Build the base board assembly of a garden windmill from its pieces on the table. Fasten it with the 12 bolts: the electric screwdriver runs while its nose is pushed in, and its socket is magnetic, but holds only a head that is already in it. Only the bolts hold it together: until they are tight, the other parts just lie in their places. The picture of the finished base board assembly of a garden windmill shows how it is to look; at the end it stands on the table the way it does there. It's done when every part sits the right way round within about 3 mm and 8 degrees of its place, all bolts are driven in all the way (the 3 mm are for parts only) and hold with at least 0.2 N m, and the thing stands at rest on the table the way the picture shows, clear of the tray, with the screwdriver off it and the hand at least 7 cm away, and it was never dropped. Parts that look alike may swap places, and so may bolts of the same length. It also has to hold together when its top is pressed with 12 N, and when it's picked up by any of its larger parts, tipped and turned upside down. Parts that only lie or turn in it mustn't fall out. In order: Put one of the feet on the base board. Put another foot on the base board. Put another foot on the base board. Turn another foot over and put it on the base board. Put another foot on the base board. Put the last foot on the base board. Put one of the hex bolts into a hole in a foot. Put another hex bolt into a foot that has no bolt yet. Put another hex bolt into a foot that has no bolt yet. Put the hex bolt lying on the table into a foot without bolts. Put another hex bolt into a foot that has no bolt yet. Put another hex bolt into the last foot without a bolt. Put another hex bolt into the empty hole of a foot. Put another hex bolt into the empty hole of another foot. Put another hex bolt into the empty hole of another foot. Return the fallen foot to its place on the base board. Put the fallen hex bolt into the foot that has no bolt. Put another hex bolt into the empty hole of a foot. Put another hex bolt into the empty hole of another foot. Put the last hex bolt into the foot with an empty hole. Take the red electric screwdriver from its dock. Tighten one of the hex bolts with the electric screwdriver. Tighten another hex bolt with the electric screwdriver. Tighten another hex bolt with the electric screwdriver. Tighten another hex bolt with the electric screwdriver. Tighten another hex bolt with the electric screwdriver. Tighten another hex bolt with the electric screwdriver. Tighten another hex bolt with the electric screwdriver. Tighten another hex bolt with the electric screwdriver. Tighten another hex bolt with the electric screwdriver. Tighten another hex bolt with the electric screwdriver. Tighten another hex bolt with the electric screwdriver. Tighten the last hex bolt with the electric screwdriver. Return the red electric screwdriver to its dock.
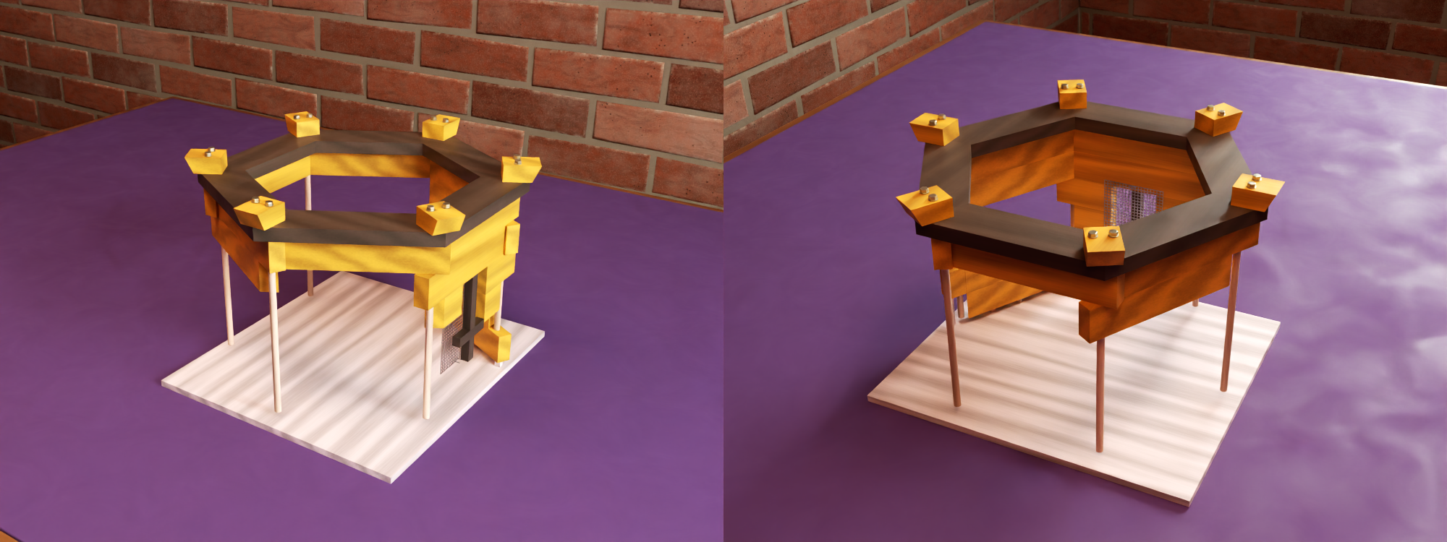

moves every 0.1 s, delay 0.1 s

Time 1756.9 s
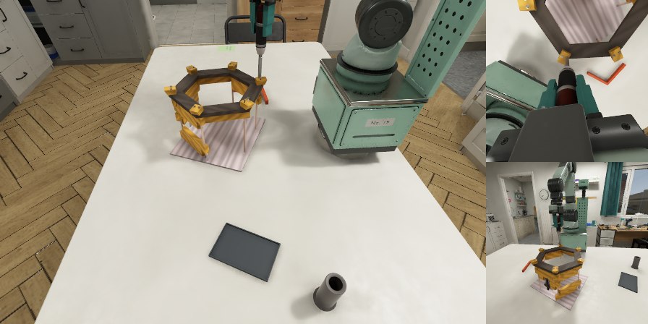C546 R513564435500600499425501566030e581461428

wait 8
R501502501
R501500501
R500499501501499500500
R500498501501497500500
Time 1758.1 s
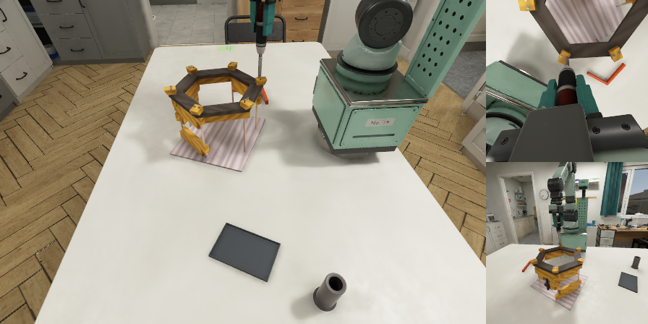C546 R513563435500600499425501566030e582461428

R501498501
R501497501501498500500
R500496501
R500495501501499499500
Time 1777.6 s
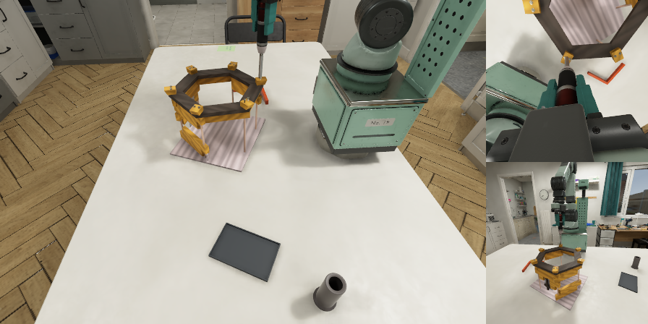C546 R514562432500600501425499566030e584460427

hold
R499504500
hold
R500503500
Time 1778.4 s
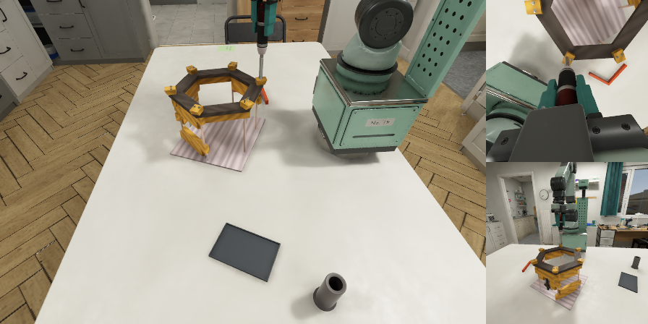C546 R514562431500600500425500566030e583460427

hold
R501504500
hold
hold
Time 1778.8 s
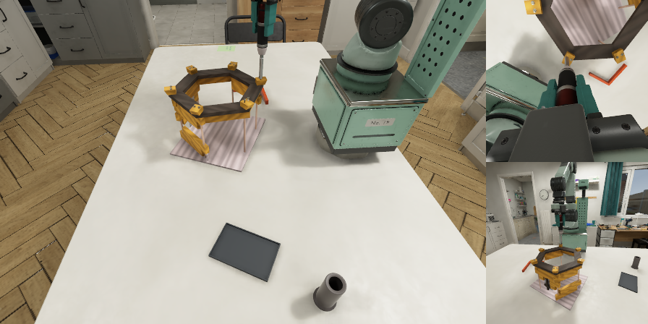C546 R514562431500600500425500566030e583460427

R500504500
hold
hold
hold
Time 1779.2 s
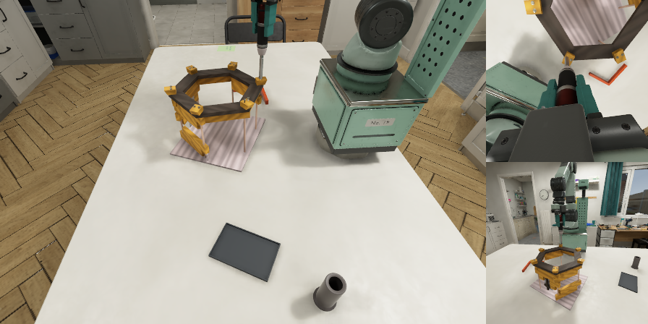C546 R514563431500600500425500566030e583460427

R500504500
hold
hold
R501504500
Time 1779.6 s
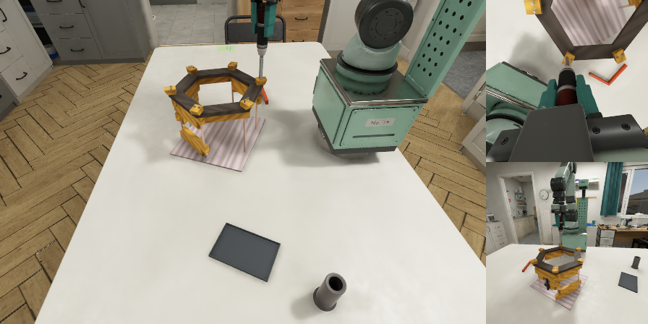C546 R514563431500600500425500566030e583460427

hold
hold
R500504500
hold
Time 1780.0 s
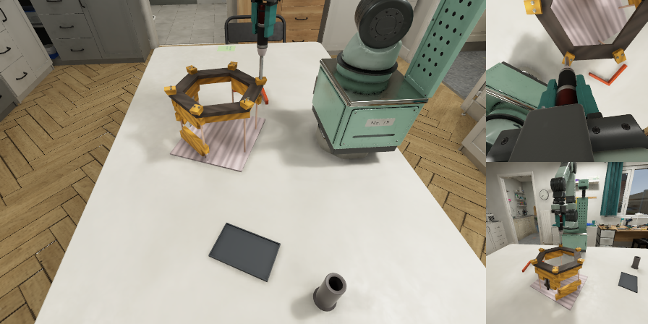C546 R514563431500600500425500566030e583460427

hold
hold
hold
hold
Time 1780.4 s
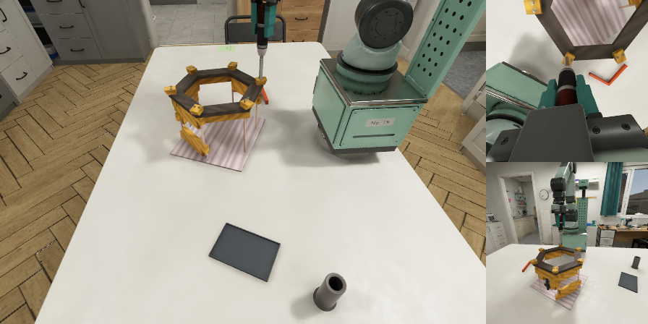C546 R514563431500600500425500566030e583460427

hold
hold
hold
hold
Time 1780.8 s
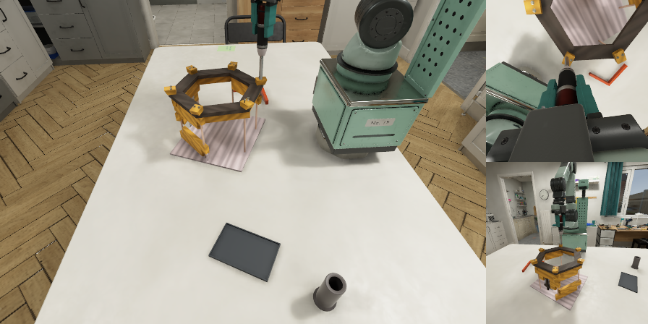C546 R514563431500600500425500566030e583460427

hold
hold
hold
hold
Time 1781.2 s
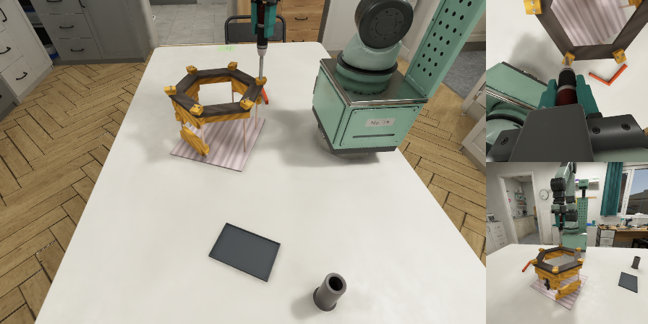C546 R514563431500600500425500566030e582460427

hold
R500504500
hold
hold
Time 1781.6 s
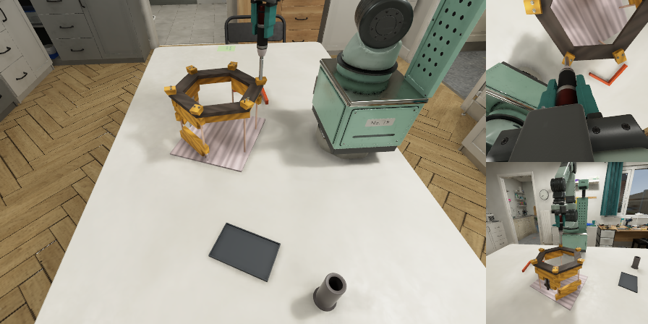C546 R514563431500600500425500566030e582460427

hold
R501504500
hold
hold
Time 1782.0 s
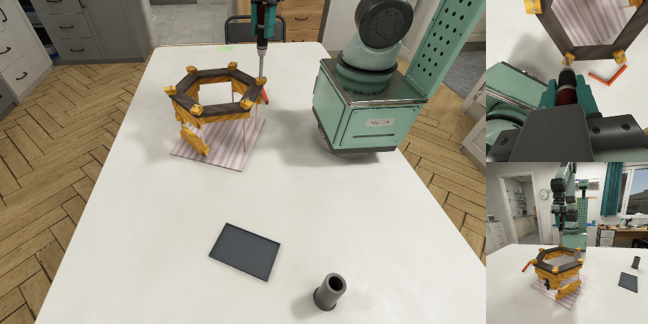C546 R514564431500600500425500566029e582460427

hold
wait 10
R500501500
R501499500500499500500
R501499500500498500500
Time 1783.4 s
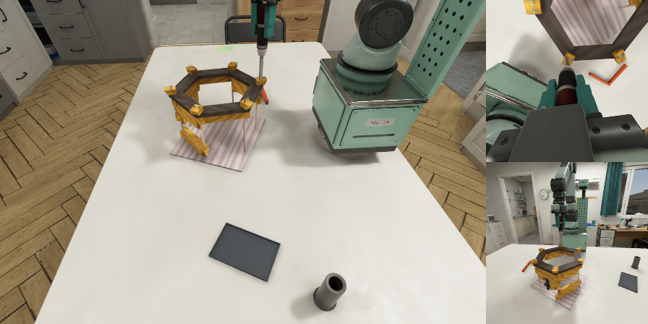C546 R514563431500600500425500566029e582460427

R501499500500498500500
R501499500500498500500
R501497500500498500500
R500496500500498499500
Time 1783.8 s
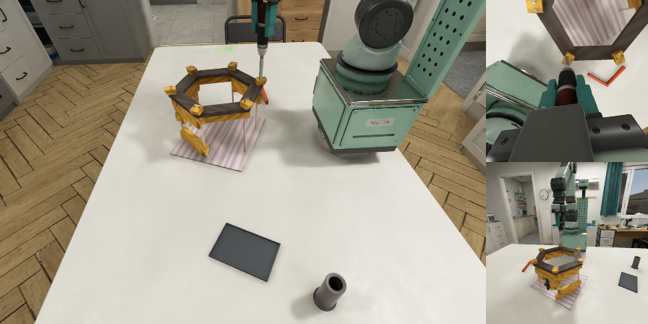C546 R514563431499600500423499564029e583460427

R500495500
hold
hold
hold
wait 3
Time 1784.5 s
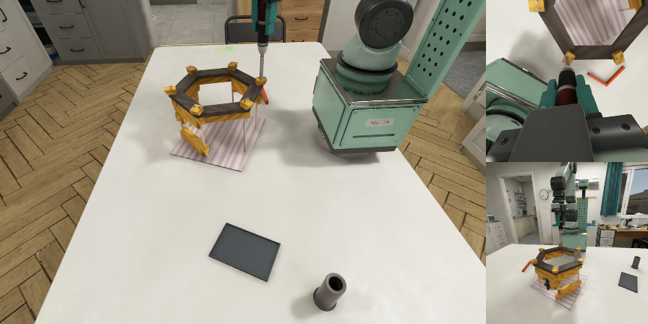C546 R514561431500600500422500563029e584460427

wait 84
R500497500
R500492499
R499488496
R495486486500501500500
R491487475500502500500
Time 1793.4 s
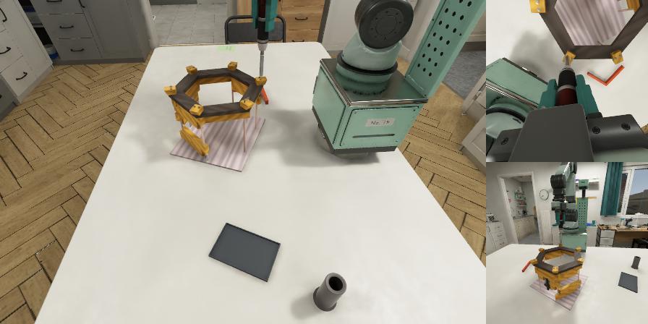C546 R514558430500600500422500563029e585460426

R488491467500503500500
R487495462500503500500
R488499463
R489501465499501500500
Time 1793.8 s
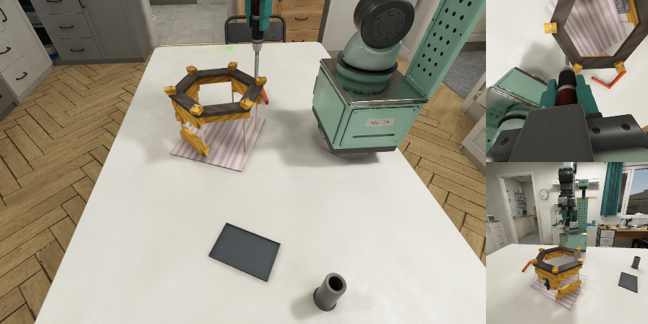C546 R509555417500600500425500566029e582461426

R491504471
R493506478
R495508486
R497508492
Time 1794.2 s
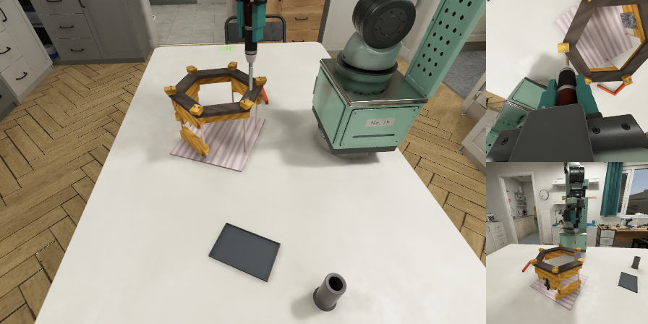C546 R505557403500600499425501567029e573462425

hold
hold
hold
hold
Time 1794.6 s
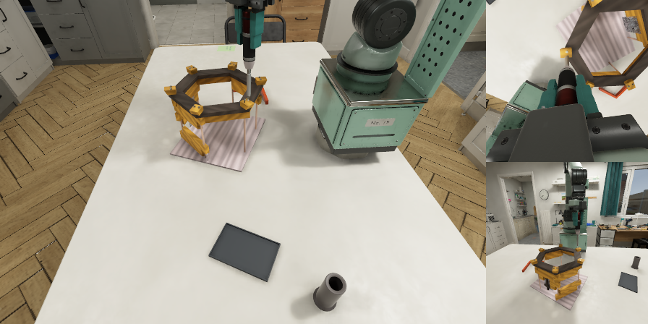C546 R504559402500600499425501566029e573462425

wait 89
R499500500
R498502500
R498502501
R499502501
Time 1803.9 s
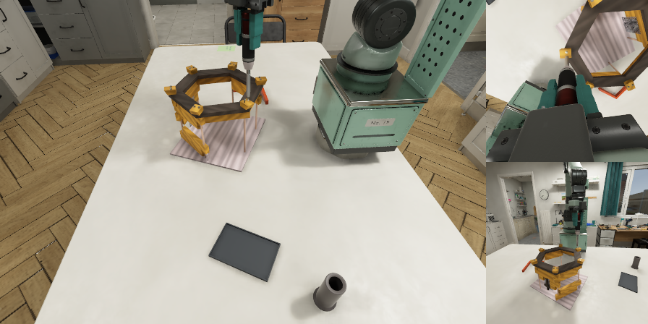C546 R504559402500600499425501566029e572462425

R500502500
hold
R500501500
hold
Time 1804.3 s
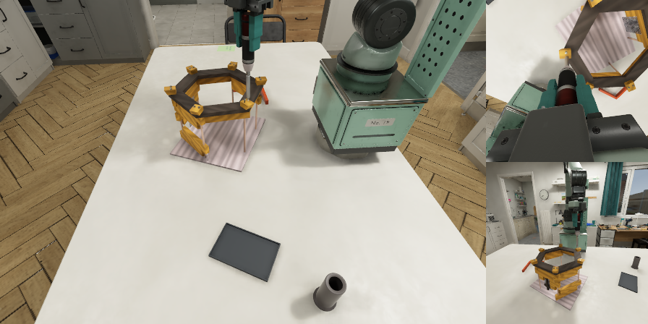C546 R504560402500600499425501567029e571462425

R500500500
R500500500
hold
R500500500
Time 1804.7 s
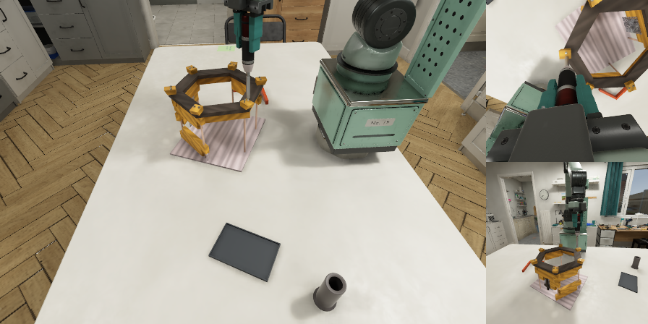C546 R504561402500600499425501567029e571462425

R500500499
hold
hold
hold
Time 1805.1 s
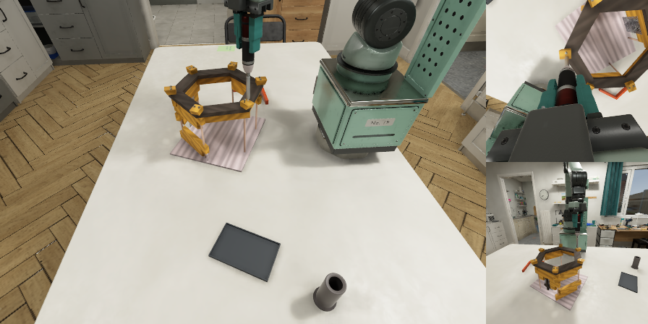C546 R504561402500600499425501567029e571462425

hold
hold
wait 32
R500499500
R501498500
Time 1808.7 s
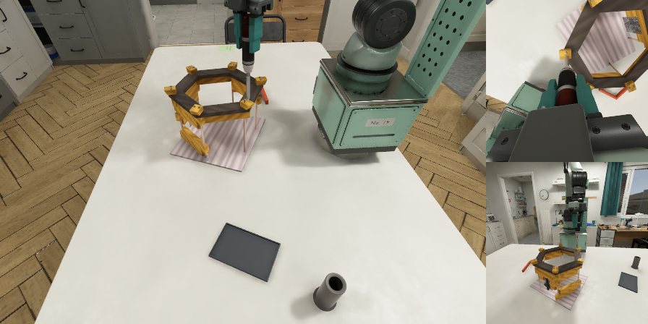C546 R504561402500600499425501567029e571462425

hold
hold
hold
hold
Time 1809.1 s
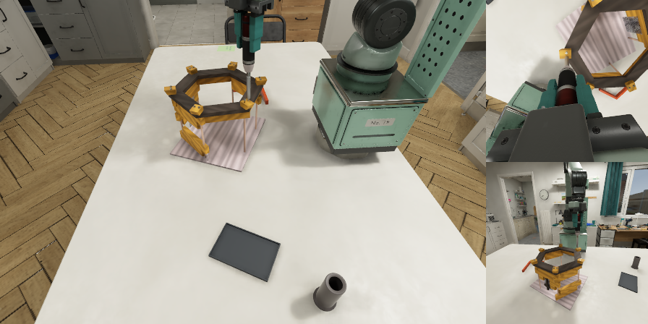C546 R504561402500600499425501567029e571462425

hold
hold
hold
hold
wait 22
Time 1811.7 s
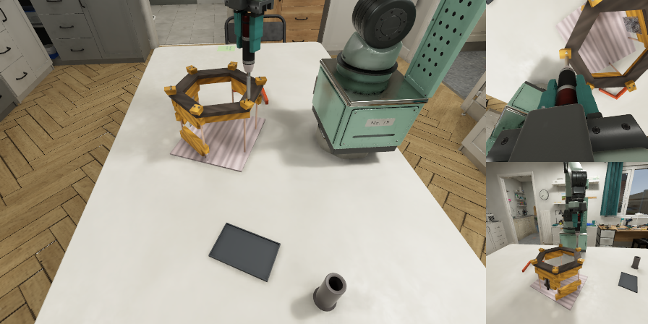C546 R504561402500600499425501567029e571462425

hold
hold
hold
hold
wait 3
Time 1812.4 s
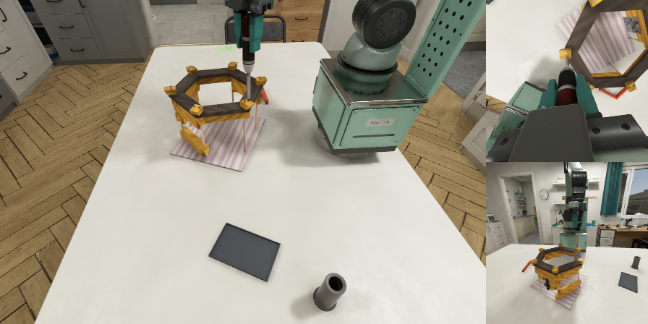C546 R504561402500600499425501567029e571462425

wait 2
R499500501
hold
R500499500
hold
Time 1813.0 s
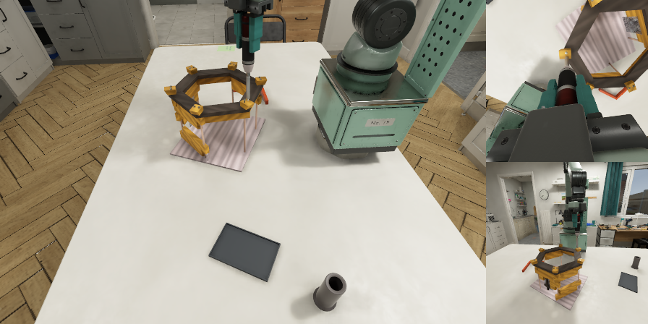C546 R504561403500600499425501566029e571462425

hold
hold
hold
hold
hold
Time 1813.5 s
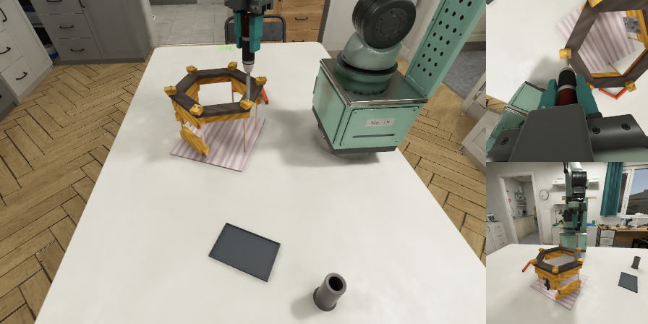C546 R504561402500600499425501566029e571462425

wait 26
R500500500
R500502500
R500504500
R500505500
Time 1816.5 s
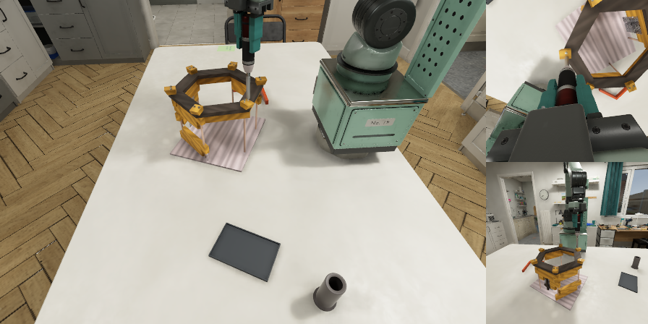C546 R504561402500600499425501567029e571462425

hold
R500503500
R500503500
R500504500
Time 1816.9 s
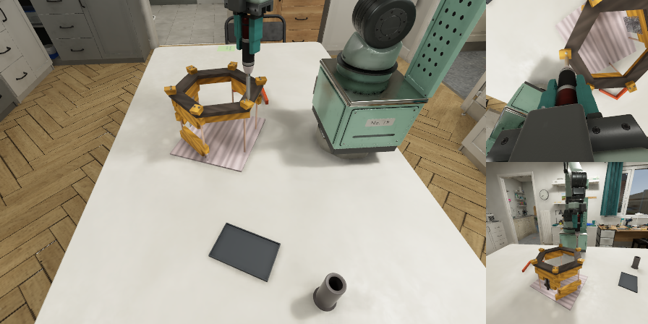C546 R504562402500600499425501566029e570462425

hold
hold
hold
R500504500
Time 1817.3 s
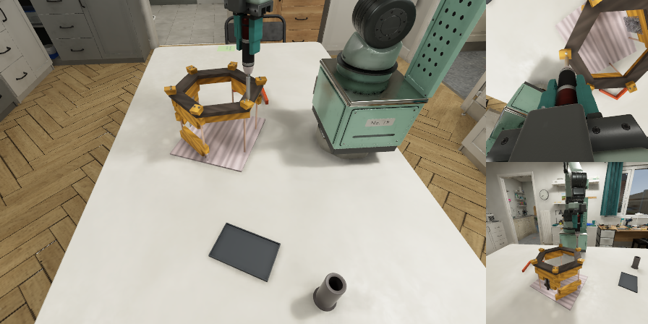C546 R504562402501600499425501567029e570462425

hold
hold
hold
R500504500
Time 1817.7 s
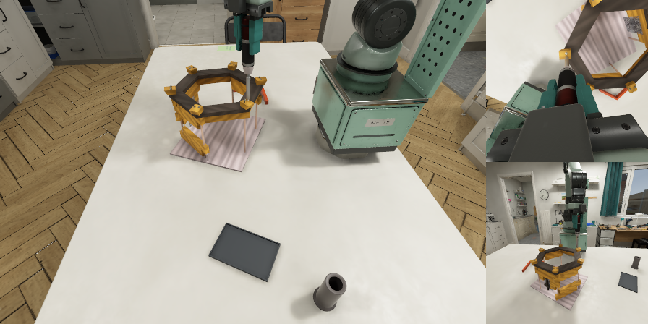C546 R504562402501600499425501566029e570462425

hold
hold
R500504500
hold
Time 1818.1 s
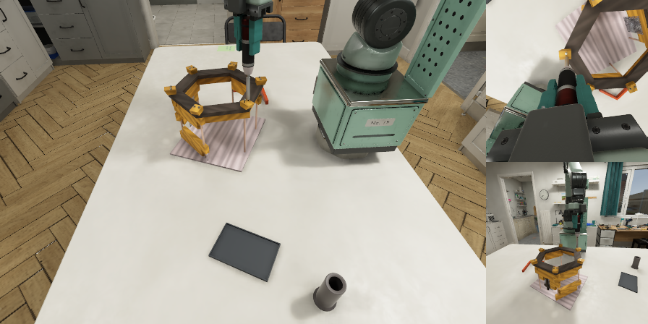C546 R504562402501600499425501566029e570462425

hold
R500504500
hold
hold
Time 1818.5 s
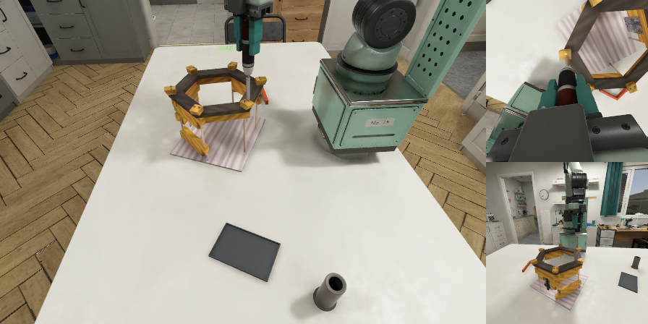C546 R504563402501600499425501566029e570462425

hold
R500504500
hold
R500504500
